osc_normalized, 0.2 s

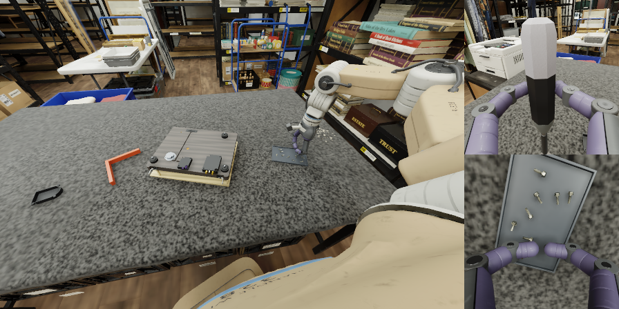R 387 -516 787, 4 6 -100, 90 -44 1, 6, tips 0 -11 130, 0 11 130. L 551 522 1047, 97 20 -11, 21 -98 0, 25, tips 0 21 145, 0 -21 146. Base. Head -29 46. Camera 105 -39 1256, 61 -34 -72, -49 -87 0

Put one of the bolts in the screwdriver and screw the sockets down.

[-0.144, -0.067, 0.076, -0.004, -0.007, -0.114, 0.91, 0.000, 0.000, 0.000, 0.000, 0.000, 0.000, -0.003, -0.001, 0.002, 0.000, 0.000, 0.000, 0.83, 0.000, 0.000, 0.000, 0.000, 0.000, 0.000, 0.000, 0.000, 0.000, 0.000, 0.000]
